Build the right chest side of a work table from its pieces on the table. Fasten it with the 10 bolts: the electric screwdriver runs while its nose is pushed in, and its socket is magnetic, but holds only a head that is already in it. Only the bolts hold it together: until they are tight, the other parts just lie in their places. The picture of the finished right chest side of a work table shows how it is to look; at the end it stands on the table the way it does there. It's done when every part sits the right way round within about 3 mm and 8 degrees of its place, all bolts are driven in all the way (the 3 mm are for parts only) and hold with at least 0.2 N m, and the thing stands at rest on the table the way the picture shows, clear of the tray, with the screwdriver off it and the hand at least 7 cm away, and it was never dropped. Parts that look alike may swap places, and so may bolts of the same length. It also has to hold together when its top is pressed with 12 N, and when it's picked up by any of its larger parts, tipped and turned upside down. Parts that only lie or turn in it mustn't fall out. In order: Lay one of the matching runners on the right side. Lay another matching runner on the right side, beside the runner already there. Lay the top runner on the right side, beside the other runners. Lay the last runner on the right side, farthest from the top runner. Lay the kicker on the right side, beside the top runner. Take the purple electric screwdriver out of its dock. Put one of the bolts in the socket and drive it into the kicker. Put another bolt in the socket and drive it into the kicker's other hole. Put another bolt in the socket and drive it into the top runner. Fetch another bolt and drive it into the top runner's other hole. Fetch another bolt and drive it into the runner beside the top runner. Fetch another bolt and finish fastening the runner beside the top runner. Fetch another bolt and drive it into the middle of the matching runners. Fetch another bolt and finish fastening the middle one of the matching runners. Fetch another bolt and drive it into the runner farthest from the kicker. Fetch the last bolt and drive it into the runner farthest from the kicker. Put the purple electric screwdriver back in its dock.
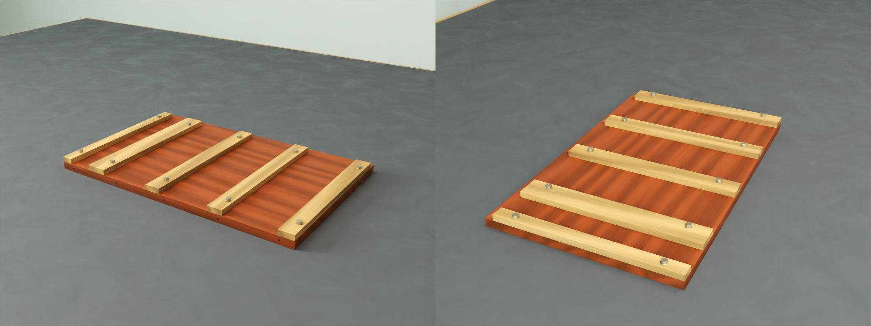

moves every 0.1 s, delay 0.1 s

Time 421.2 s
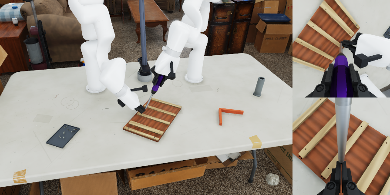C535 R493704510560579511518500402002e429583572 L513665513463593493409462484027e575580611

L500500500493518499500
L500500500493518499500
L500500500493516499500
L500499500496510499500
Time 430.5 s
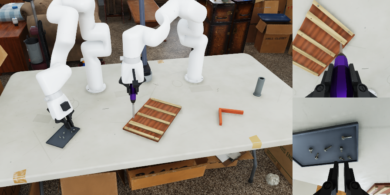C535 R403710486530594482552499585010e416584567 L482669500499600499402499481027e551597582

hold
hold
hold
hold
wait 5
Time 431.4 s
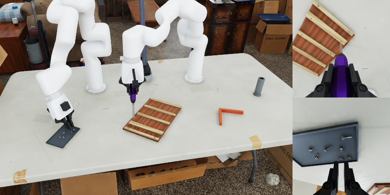C535 R403710486530594482552499585010e416584567 L482669500499600499402499481027e551597582

hold
hold
hold
hold
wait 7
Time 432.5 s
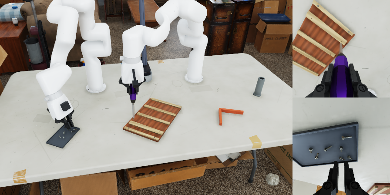C535 R403710486530594482552499585010e416584567 L482669500499600499402499481027e551597582

hold
hold
hold
hold
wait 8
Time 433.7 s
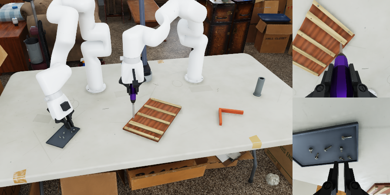C535 R403710486530594482552499585010e416584567 L482669500499600499402499481027e551597582

hold
L500500500
L500502499
L500503499
L501504499
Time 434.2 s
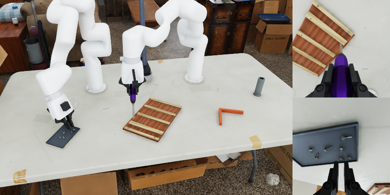C535 R403710486530594482552499585010e416584567 L482670500499600499402499481027e551597582

L500503498
L500503498
L500502499
L500501500
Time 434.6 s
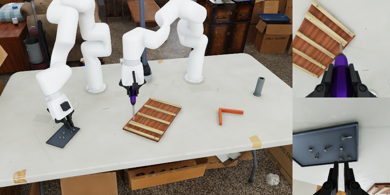C535 R403710486530594482552499585010e416584567 L482672499499600499402499481027e551598581

L499502500
L499502500
L499502500
L500501500
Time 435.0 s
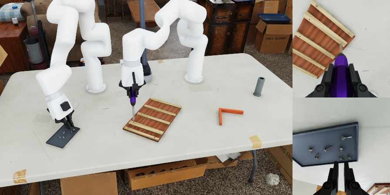C535 R403710486530594482552499585010e416584567 L482673499499600499402499481027e551598581

hold
L500501500
hold
L500501500
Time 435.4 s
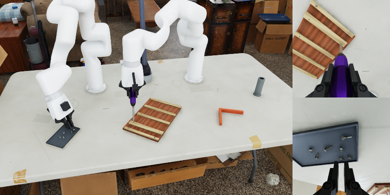C535 R403710486530594482552499585010e416584567 L482674499499600499402499481027e551598581

L500501500
hold
L500500500
L500501500
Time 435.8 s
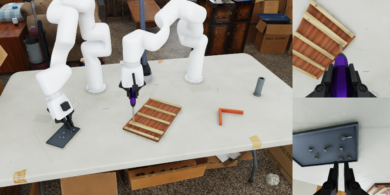C535 R403710486530594482552499585010e416584567 L482674499499600499402499481027e551598581

hold
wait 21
L500500500
L500502500
L500505500
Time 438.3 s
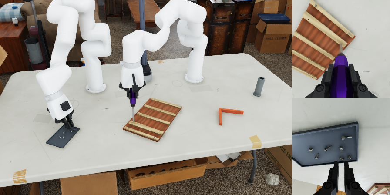C535 R403710486530594482552499585010e416584567 L482675499499600499402499481027e551598581

L500506500
L500507500
hold
hold
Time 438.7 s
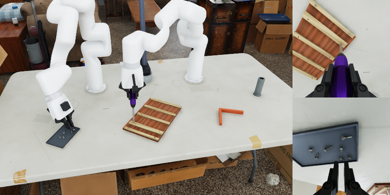C535 R403710486530594482552499585010e416584567 L482676499500600500402500481027e551599580

L500506501
hold
hold
L501506500
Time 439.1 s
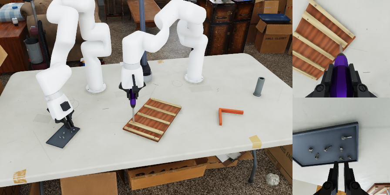C535 R403710486530594482552499585010e416584567 L482676499500600499402500481027e551599581

hold
hold
hold
L500507501
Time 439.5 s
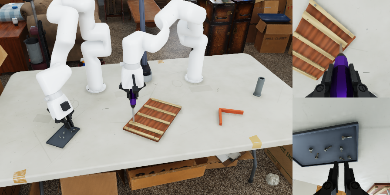C535 R403710486530594482552499585010e416584567 L482676499499600500402499481027e551599580

hold
hold
hold
hold
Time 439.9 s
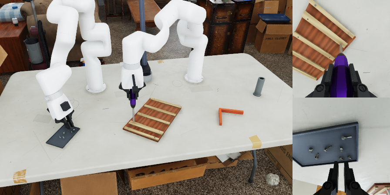C535 R403710486530594482552499585010e416584567 L482676499500600499402500481027e551599580

hold
L501507500
hold
hold
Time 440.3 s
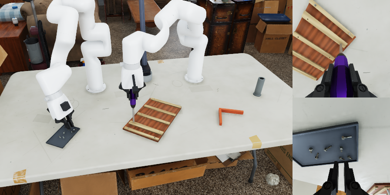C535 R403710486530594482552499585010e416584567 L482676499500600500402499481027e551599580

hold
hold
L500507501
hold
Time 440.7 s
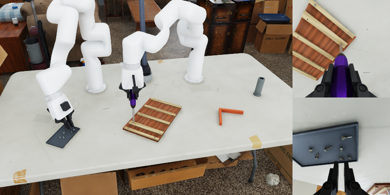C535 R403710486530594482552499585010e416584567 L482676499499600500402499481027e551599580

hold
hold
hold
hold
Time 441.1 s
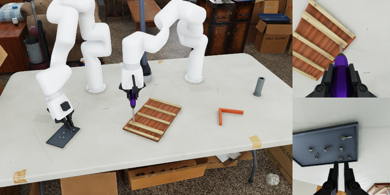C535 R403710486530594482552499585010e416584567 L482676499500600500402500481027e550599580

hold
L501507500
hold
hold
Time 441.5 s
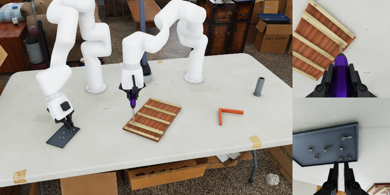C535 R403710486530594482552499585010e416584567 L482676499500600500402499481027e550599580

hold
hold
hold
L500507501
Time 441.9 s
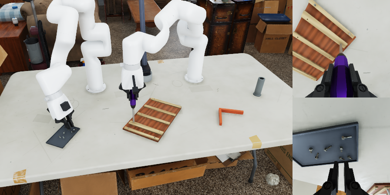C535 R403710486530594482552499585010e416584567 L482677499499600500402499481027e550599580

hold
hold
hold
hold
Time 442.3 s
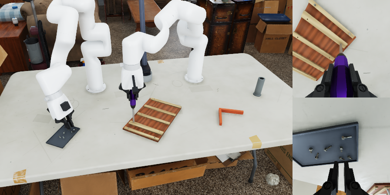C535 R403710486530594482552499585010e416584567 L482677499500600499402500481027e550599580

hold
L501507500
hold
hold
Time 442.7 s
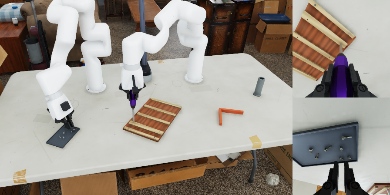C535 R403710486530594482552499585010e416584567 L482677499500600500402500481027e550599580

hold
hold
hold
hold
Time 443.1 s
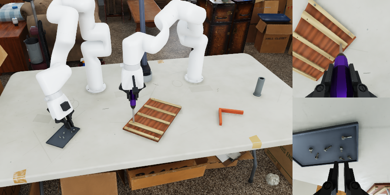C535 R403710486530594482552499585010e416584567 L482677499499600500402499481027e551599580

L500507501
hold
hold
hold
hold
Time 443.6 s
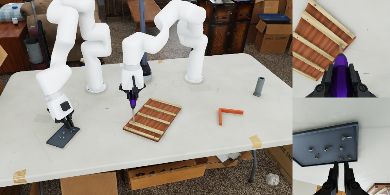C535 R403710486530594482552499585010e416584567 L482677499500600499402499481027e550599580

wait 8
R499502501
R499504501500499500500
R498506502500498500500
R497507502499497500500
R497506502
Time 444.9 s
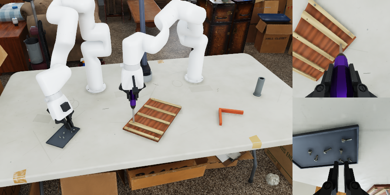C535 R403712486531594482550500586010e416584565 L482677499500600499402499481027e550599580

R498505502500498500500
R499504501
R499505501
R499504500
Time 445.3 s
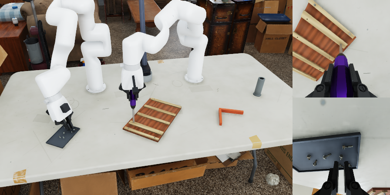C535 R402714487531593483548500588010e416585563 L482677499500600499402499481027e550599580

R499503500
R500503500
R501504500
hold
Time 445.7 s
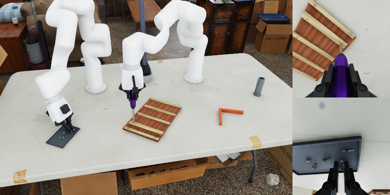C535 R402716487531594483548500588010e416585562 L482677499500600499402499481027e550599580

R501503500
R501503500500500500495
R501503500500500500495
R501503500500500500495
hold
R500503501500500500494
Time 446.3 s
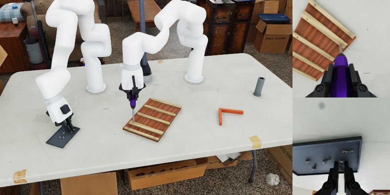C535 R402716487531594483549500587006e416585562 L482677499500600499402499481027e550599580

hold
hold
hold
hold
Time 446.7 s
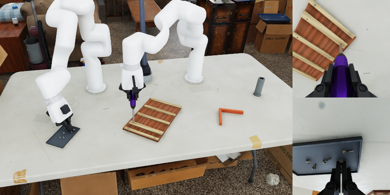C535 R402716487531594483548500587002e416585562 L482677499500600499402499481027e550599580

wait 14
R500501501 L500505501
R501495501500499500500 L500502501
R503486501499495500500 L501498501
R511478501496485501500 L505499502499500504500
R520477505493474502500 L510500503498500507500
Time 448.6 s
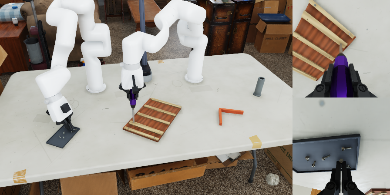C535 R402713487531593483546501589002e416584565 L482676499499600499402499481027e551599581

R528480508490465502500 L514501503498500510500
R531486509489461502500 L515502504498500511500
R535491510488459502500 L518504504498500513500
R534493508487459501500 L519505504498500514500
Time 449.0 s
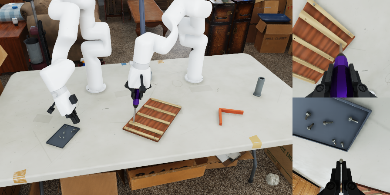C535 R413705490536592487499515599002e416581574 L488677501485599496403484481027e559591586

R535494509487459501500 L520507505498500514500
R536494509486459500500 L518505505498500512500
R536495509486460499500 L511497503499499506500
R536496509485460499500 L506485502501498501500
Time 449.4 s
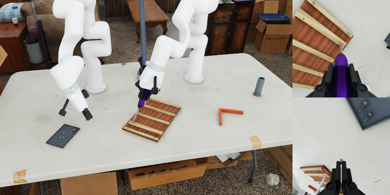C535 R430702494541591492437534570002e417580579 L497679502462592492409462482027e568586594

R536496509484460498500 L506472503503494500500
R535497510484461498500 L513467504504490500500
R535497511483461497500 L520468510505489501500
R535496511483461497500 L526471515505488501500
